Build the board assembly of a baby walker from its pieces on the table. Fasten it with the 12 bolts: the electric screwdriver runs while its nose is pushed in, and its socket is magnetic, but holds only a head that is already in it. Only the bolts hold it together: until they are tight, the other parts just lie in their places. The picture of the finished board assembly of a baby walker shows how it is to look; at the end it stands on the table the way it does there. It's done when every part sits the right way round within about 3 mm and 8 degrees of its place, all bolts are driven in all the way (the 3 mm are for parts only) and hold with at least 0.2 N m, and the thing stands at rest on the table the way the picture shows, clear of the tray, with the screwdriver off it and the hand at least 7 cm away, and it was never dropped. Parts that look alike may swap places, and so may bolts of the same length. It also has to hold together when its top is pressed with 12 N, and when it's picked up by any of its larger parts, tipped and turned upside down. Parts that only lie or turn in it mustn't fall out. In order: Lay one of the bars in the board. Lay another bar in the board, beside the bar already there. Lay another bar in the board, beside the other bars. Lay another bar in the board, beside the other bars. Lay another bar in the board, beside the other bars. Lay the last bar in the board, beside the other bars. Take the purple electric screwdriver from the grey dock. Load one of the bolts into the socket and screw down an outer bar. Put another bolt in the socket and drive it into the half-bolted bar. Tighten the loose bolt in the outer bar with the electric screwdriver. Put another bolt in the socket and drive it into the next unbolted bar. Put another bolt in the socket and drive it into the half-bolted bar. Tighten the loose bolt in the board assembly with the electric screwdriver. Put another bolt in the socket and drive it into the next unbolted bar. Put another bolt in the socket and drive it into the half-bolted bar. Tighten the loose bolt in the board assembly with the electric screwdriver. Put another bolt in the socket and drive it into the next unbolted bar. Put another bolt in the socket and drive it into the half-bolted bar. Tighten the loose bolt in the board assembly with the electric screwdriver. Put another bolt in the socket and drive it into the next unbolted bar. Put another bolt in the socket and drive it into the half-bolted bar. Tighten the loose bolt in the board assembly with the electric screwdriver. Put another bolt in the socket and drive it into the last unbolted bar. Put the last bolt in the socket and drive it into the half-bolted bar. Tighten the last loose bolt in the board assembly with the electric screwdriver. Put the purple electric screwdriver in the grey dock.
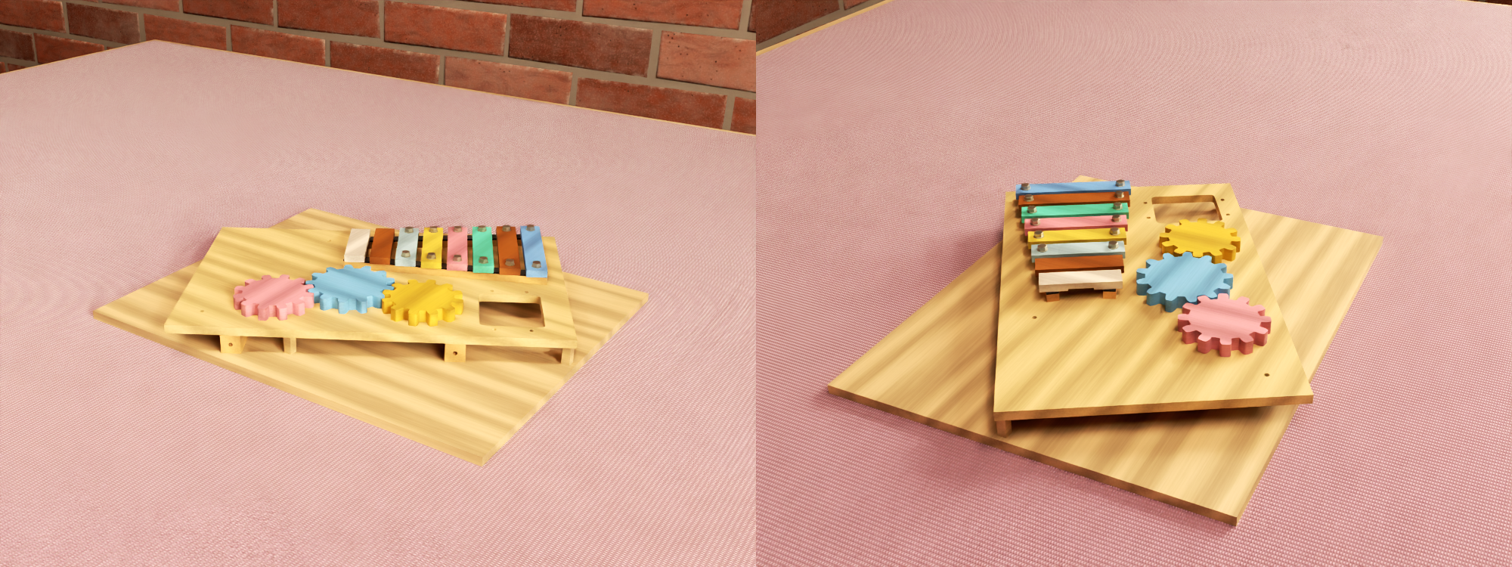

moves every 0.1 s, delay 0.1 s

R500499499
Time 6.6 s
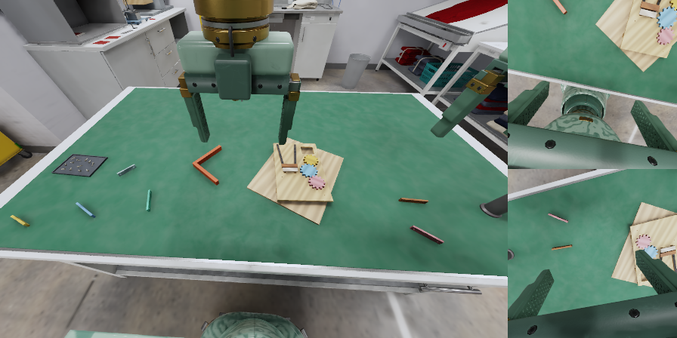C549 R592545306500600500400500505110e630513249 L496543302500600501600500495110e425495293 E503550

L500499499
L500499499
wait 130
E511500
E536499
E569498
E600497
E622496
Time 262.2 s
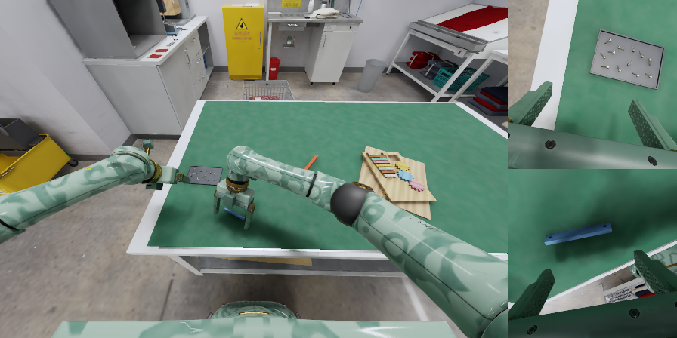C549 R485635308481590461590500457107e561581294 L432624339504588548600500492102e377569263 E500550

R553493502 L545503477507510499500
R553496500 L546504478507511499500
R553498498 L544506478507511498500
R554499498 L541507478508510498500
R554499499 L541508477507510498500
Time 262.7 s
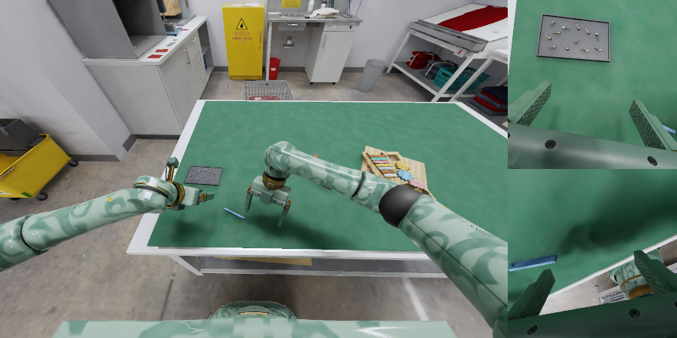C549 R514632309480590461590501456107e587579290 L456626327516580557596500473105e383579262 E500550

R555499500 L541508477507510497504e515520498
R553500500 L539510477506509497500
R552502500 L535512478505508497497
R553505500 L528510483505507498500
R553507502 L521508489504505498500
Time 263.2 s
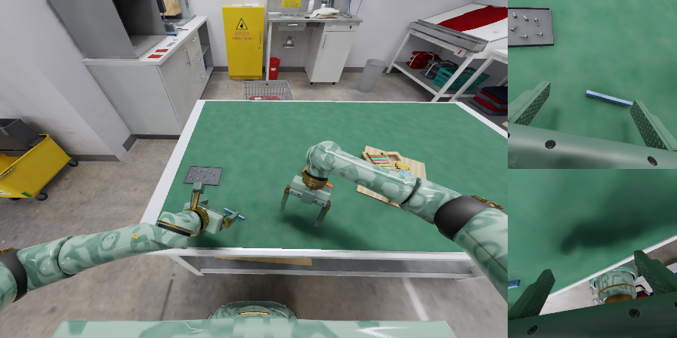C549 R540632309480590461590501456107e604576282 L475631316529573562591500458106e390589261 E500550

R552508502 L512505495
R550507501
R541505499
R528502499
R514501499
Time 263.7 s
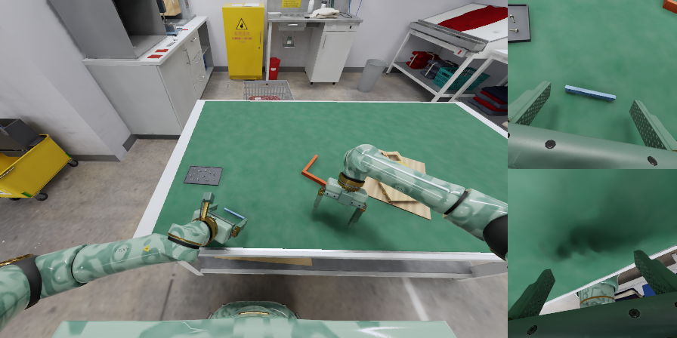C549 R567636310480590460590501457107e616573272 L481633313532570564589500454106e393592259 E500550

hold
hold
R500499500
hold
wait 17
L501503500
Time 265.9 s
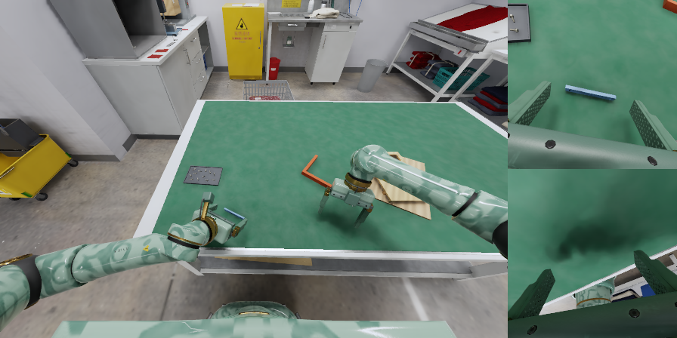C549 R571636310481590460590500457107e618572270 L481633313533570563589500454106e393592259 E500550

L503511503
L505517506e507503504
L505515506
L503511506
L502510505
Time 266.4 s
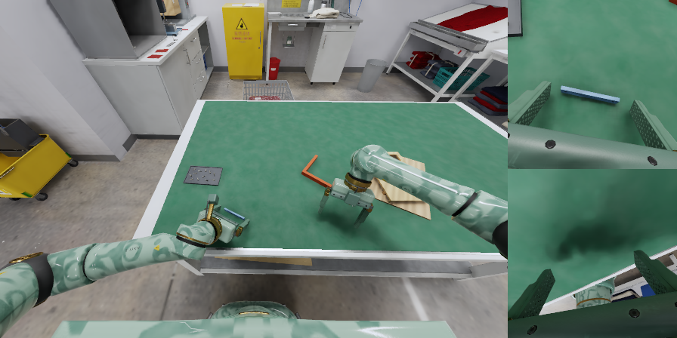C549 R571636310481590460590500457107e618572270 L483640316532570564589500454106e395594260 E500550

L501508504
hold
hold
L500500499500500501460
L500500500500500501460
